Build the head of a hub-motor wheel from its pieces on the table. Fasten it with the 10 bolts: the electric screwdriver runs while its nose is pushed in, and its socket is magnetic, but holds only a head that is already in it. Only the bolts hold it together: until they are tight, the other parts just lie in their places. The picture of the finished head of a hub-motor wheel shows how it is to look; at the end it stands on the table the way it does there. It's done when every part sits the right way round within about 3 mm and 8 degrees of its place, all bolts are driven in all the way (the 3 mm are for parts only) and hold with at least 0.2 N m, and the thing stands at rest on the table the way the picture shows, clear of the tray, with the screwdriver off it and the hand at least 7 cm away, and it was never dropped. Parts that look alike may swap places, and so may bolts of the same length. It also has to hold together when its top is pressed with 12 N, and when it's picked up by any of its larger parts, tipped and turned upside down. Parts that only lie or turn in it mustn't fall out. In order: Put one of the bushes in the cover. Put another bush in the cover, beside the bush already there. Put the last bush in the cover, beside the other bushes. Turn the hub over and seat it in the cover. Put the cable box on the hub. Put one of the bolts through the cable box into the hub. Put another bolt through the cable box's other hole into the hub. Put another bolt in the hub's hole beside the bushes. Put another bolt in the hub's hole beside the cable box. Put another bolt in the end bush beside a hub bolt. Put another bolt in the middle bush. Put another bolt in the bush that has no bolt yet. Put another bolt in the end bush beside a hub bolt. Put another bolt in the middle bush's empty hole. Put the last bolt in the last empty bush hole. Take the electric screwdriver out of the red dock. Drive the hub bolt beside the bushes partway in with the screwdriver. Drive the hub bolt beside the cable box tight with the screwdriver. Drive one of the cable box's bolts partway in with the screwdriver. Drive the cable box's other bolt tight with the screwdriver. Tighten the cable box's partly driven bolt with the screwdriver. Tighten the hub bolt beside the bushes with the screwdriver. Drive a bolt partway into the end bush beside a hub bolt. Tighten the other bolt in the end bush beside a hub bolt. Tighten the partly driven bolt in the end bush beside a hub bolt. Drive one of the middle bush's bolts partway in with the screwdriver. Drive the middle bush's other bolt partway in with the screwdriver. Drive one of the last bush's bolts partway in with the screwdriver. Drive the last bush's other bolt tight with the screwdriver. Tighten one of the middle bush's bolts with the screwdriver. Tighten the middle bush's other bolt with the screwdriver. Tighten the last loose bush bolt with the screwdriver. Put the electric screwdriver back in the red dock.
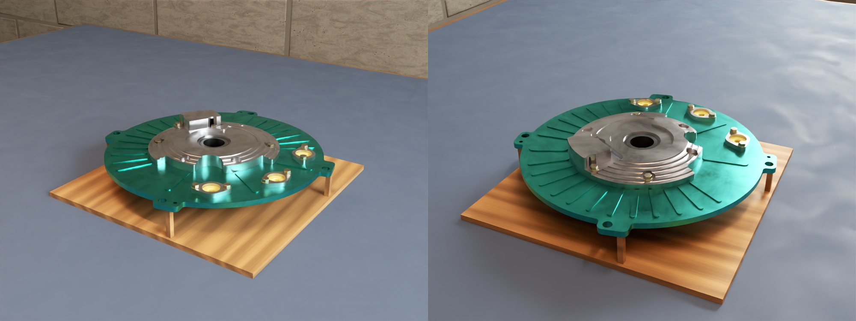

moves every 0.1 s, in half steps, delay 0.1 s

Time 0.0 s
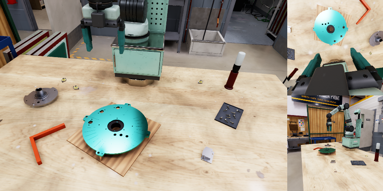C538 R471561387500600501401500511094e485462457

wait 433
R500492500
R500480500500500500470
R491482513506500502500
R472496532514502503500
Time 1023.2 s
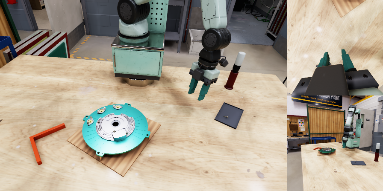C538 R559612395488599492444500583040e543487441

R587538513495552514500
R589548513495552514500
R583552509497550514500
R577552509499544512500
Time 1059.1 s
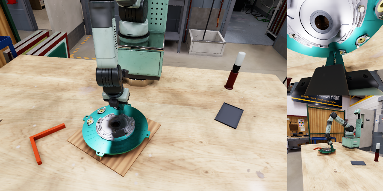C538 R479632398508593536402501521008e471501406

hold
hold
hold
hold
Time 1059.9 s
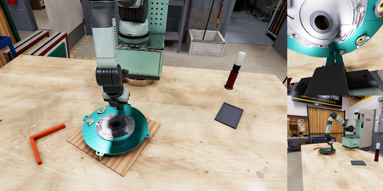C538 R479632398508593536402501521008e471501406

hold
hold
hold
hold
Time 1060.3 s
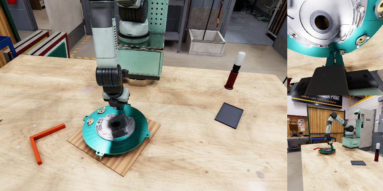C538 R479632398508593536402501521008e471501406

R500502500
hold
hold
R502502500
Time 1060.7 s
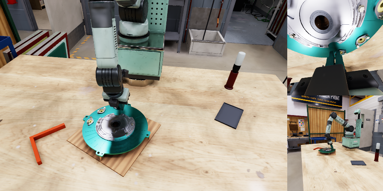C538 R479632398508593536402501521008e471501406

R502502502
hold
R500502502
R498500502
R498500500
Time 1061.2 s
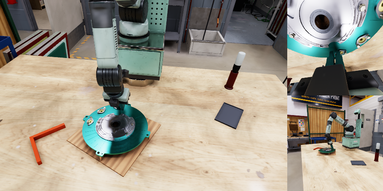C538 R479632398508593536402501521008e472501406

R498502498
hold
R498502498
hold
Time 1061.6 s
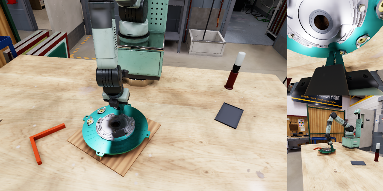C538 R479633398508593536402501521008e471502406

R498502498
R500502498
hold
hold
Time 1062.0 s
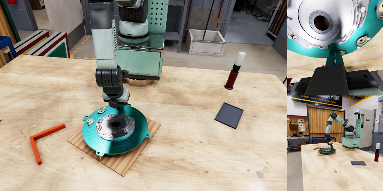C538 R479633398509593536402501521008e471502405

R500500500
hold
hold
hold
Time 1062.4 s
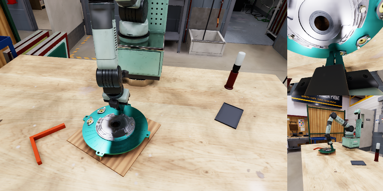C538 R479633398508593536402501521008e471502405

hold
hold
Re520498497
hold
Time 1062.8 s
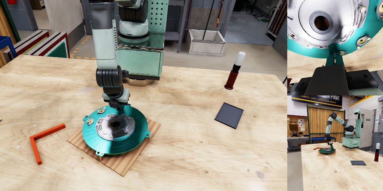C538 R479633398508593536402501521008e471502405

R500500500
hold
hold
R500500500500500500514
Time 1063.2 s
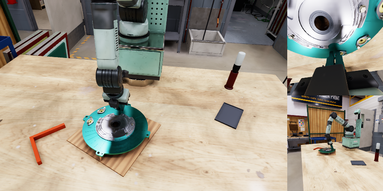C538 R479633398508593536402501521008e474502405

R500500500500500500504
hold
hold
hold
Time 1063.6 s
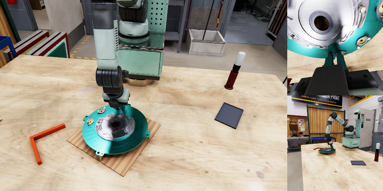C538 R479633398508593536402501521012e474502405

hold
hold
hold
hold
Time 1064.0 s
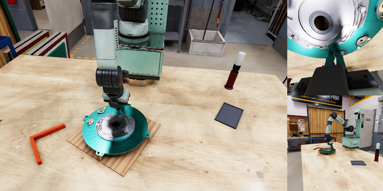C538 R479633398508593536402501521012e474502405

hold
hold
hold
hold
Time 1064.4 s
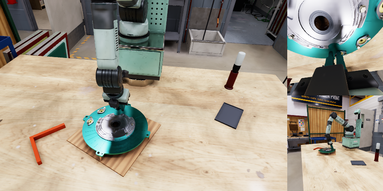C538 R479633398508593536402501521012e474502405

hold
hold
hold
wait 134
R500494500
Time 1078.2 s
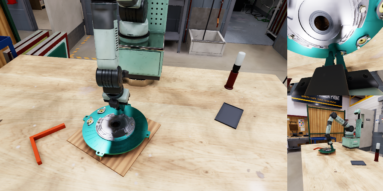C538 R479633398508593536402501521012e474502405

R500482500
R512468499500496500540
R538458504498486500540
R567456508494476502540
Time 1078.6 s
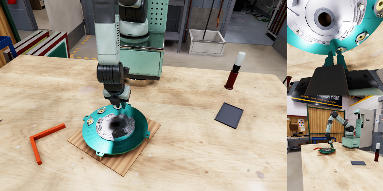C538 R481628398507593536402501518022e475499407

R585462511492468502540
R593466514494464500526
R597466514492464498500
R597466514492464498500
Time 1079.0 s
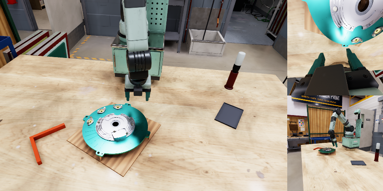C538 R500620401498595531400500493070e489490412

R599466516492464498500
R601466518492464498500
R599468518494466498500
R599468520494466496500
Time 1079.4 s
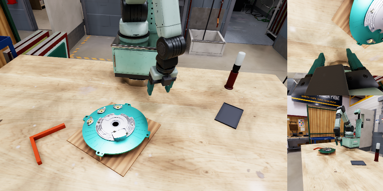C538 R521612404491597524406499467070e504483420

R598466524494466496500
R598466530494466496500
R600468534494468496500
R602470536494468494500
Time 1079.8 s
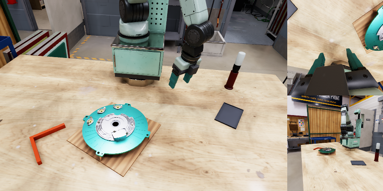C538 R543605409488598516417499444070e514480428

R600472536496470494500
R600474538496470494500
R599476540496472494500
R595476542496472494500
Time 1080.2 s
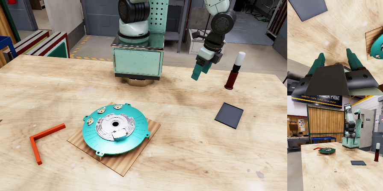C538 R565599417489599509432499426070e523479435

R591474547496472494500
R587474551498474496500
R587476555498476496500
R590478559498476494500
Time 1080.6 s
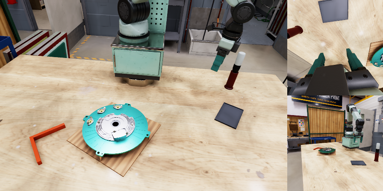C538 R585593427491599505449499414070e531480440

R588478561498476494500
R582480563498476494500
R578480567498476494500
R576480570500478494500
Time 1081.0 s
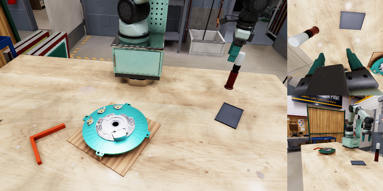C538 R604589441494600501466499406070e540482445

R568482564500482496500
R562482562500482496500
R553486555500484496500
R545494545500488496500
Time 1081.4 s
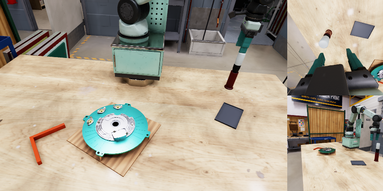C538 R618585455497600500479500402070e548486451

R536502534500490496500
R527506522500492498500
R515512511
R504514502
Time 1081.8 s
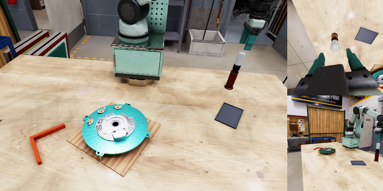C538 R625585461499600500486500401070e553490454

hold
hold
hold
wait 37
R500504500500500500492
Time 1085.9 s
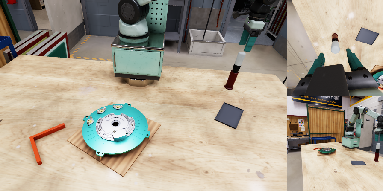C538 R625587461499600500486500401070e554491454

R502512498
R500522498
R500540498500500498500
R500556500
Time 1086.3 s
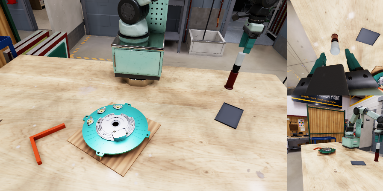C538 R625590461499600500486500401062e555492454

R500562500
R498560500
R498552498e515526491
R500546498
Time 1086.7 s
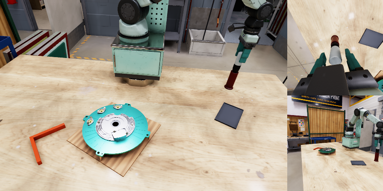C538 R625603461499600500486500401062e559497453

R500536500
R500526500
R500518500
R500510500
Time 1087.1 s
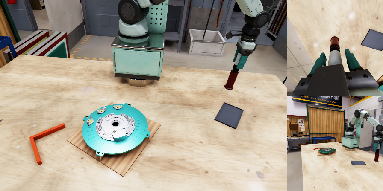C538 R625611460499600500486500401062e562501452

hold
hold
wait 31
R502500500500500500460
R502500500500500500460
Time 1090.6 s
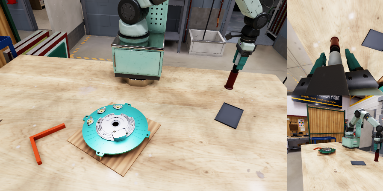C538 R625611460500600500486500401062e562502452

R500500500500500500460
R498500500500500500460
R500500500500500500464
hold
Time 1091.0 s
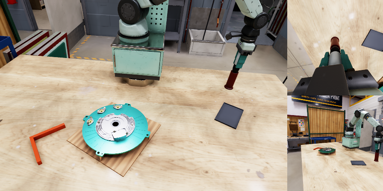C538 R625611461500600500486500401035e562502452

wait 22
R500498500
R500488500
R500470500
R500442500
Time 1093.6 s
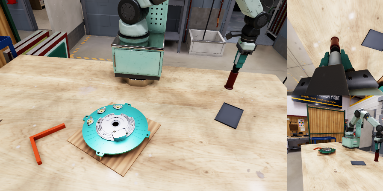C538 R625610460500600500486500401035e562502452

R502418500
R500404500
R498392502
R498390502
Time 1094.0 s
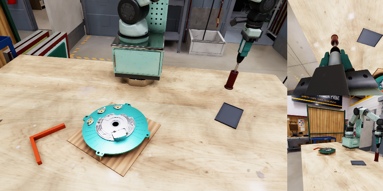C538 R625592461500600500486500401035e556494453

R496392498500502500500
R475402487500508500500
R450418475500512500500
R428448464500518500500
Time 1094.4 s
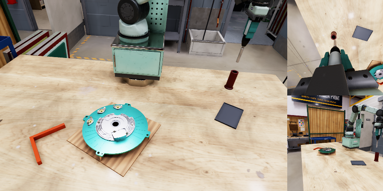C538 R621569459500600500482500402035e547484455

R413482455500524500500
R409502449500526502500
R409508447500524502500
R411510449500524502500
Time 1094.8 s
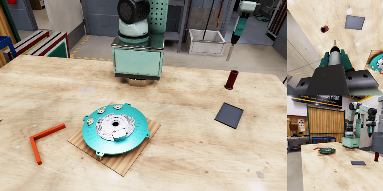C538 R603566449500600500465500406035e531473455

R409510445500526500500
R409510445500526500500
R411512445500526502500
R408512441500524502500
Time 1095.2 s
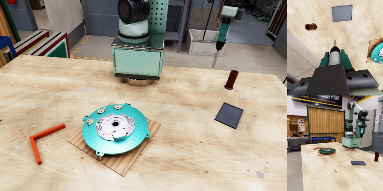C538 R582569438500600500448500415035e518467457

R406512437500524500500
R410512439500524500500
R412512443500524502500
R412512441500524502500
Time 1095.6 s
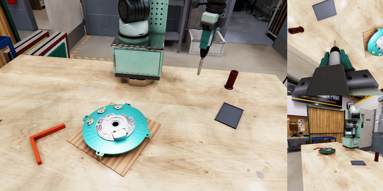C538 R562572425500600501433500426035e508464459

R412512439498524500500
R412514439498524500500
R412514439500524500500
R412514441500524502500
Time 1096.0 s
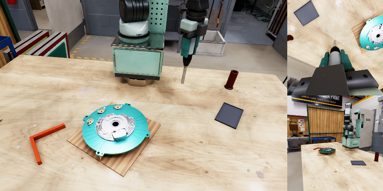C538 R543575412500600500420500439035e503463458

R410514439500524502500
R412512443500524500500
R410510441500526500500
R412508443500524500500
